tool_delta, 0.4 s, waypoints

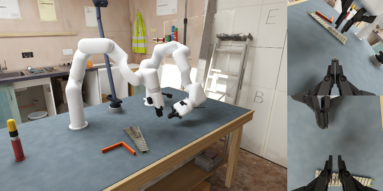R 87 485 1129, 19 98 8, 39 0 -92, 13. L 175 543 1205, -86 37 -36, -52 -54 67, 2. Camera 613, -1 31 95, 100 2 0

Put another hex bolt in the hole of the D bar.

R500500500 L537487556493519563498
